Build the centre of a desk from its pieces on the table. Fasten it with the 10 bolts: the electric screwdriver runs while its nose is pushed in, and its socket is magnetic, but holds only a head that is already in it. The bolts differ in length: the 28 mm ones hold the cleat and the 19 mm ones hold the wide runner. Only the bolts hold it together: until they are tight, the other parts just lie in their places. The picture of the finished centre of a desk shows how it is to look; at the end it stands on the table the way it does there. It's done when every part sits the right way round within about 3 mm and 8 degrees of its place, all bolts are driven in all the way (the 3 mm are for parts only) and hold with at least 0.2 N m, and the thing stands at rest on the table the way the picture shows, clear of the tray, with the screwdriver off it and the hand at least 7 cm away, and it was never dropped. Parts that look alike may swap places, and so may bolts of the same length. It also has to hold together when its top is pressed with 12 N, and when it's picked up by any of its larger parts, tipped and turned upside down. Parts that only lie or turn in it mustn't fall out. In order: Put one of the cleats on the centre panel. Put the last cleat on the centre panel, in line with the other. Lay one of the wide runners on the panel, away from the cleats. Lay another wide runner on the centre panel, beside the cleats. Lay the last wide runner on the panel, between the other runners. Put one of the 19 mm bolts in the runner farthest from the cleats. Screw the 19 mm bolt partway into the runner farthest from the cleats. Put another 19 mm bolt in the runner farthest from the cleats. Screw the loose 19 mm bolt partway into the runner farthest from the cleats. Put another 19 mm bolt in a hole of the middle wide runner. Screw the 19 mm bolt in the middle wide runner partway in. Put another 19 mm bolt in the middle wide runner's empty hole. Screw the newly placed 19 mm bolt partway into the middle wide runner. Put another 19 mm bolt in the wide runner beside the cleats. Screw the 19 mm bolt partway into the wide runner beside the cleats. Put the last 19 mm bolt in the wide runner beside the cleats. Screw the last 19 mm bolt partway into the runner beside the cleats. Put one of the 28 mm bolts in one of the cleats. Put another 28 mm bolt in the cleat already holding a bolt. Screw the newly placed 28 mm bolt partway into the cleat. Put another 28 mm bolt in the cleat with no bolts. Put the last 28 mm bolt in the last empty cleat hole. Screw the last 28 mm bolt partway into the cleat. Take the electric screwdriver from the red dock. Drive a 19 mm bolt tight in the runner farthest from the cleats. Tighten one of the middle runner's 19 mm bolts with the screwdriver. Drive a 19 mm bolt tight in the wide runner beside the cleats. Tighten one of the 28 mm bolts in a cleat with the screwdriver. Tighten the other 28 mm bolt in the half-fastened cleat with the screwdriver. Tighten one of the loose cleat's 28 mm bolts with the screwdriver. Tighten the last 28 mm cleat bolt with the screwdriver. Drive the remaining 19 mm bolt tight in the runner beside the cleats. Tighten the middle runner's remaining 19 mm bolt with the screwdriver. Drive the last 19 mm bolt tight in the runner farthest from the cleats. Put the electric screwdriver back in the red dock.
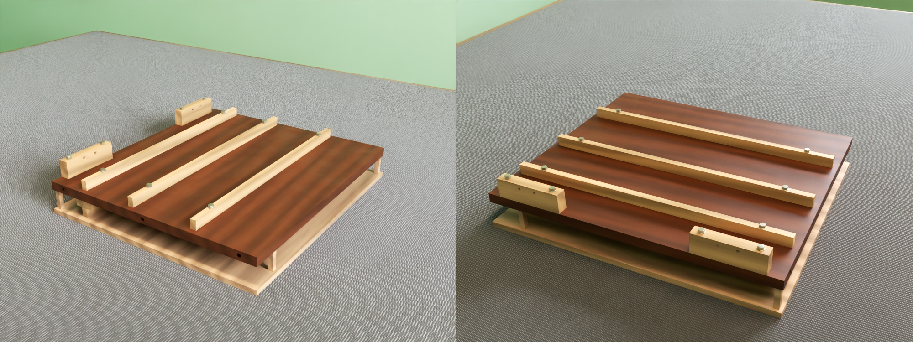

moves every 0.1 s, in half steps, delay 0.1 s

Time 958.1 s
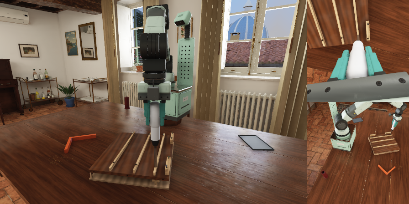C514 R498549375501600503599500490034e502455447

R500510500
hold
R500508500
hold
hold
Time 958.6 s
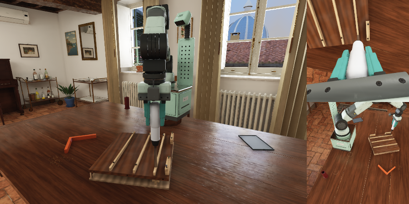C514 R498549375501600503599500490034e502456447

hold
hold
hold
hold
hold
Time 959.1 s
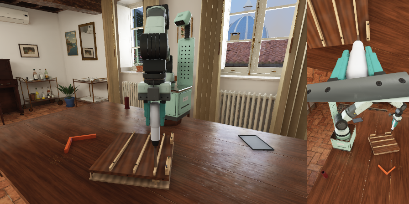C514 R498549375501600503599500490034e502455447

hold
R500510500
hold
R500508500
hold
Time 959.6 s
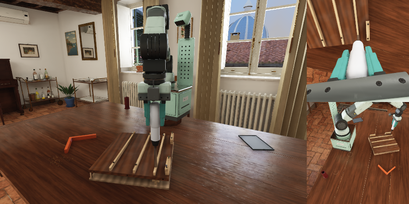C514 R498549375501600503599500490034e502456447

hold
hold
hold
hold
hold
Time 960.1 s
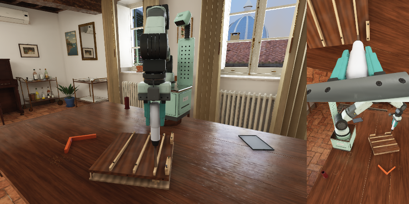C514 R498549375501600503599500490034e502456447

R500504500
R500498500
R500494500
R500492500
R500488500
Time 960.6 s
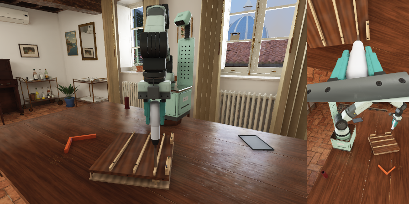C514 R498548376501600503599500490034e502455448

R500486500
hold
hold
R500498500
R500496500
R500494500
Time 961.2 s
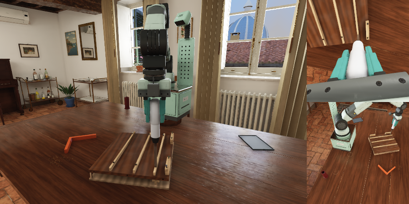C514 R498547376501600502599499489034e502454448

R500492500
hold
hold
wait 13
R500494500
R502488499
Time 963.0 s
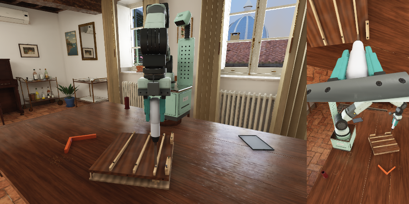C514 R498546376501600502599499489034e502454449

R505480502500498500500
R509476507
R521472516500496500500
R535472525500494500500
R541480529500492500500
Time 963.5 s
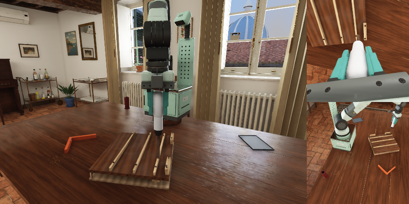C514 R502540378501600502600499492034e503450451

R541490529500492500500
R533500524500494500500
R522504517500496500500
R509506507
R503502501
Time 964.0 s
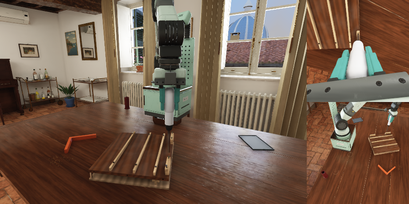C514 R510540384500600502600500497034e507444456

R500500500
hold
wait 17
R500500500
R500502500
R498504501
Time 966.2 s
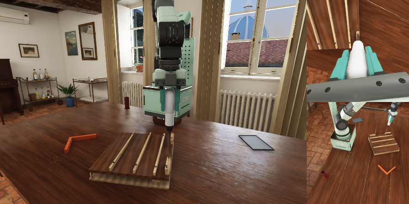C514 R510540384501600502600500497034e507444456

R498504501
R498502501
R500500500
hold
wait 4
R500502500
